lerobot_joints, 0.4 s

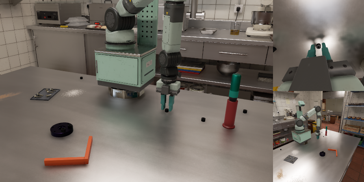R joints -66 53 1 130 14 -3 52, 137 277 22, 0 0 -100, -1 -100 0, 24. Camera 1084 568 480, -84 -40 -36, -42 91 0
{"j1.pos": -65.7, "j2.pos": 53.0, "j3.pos": 0.6, "j4.pos": 129.6, "j5.pos": 14.4, "j6.pos": -2.7, "j7.pos": 51.9, "grip.pos": 26}

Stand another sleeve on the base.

{"j1.pos": -65.5, "j2.pos": 54.1, "j3.pos": 0.9, "j4.pos": 129.2, "j5.pos": 14.3, "j6.pos": -3.5, "j7.pos": 51.8, "grip.pos": 26}
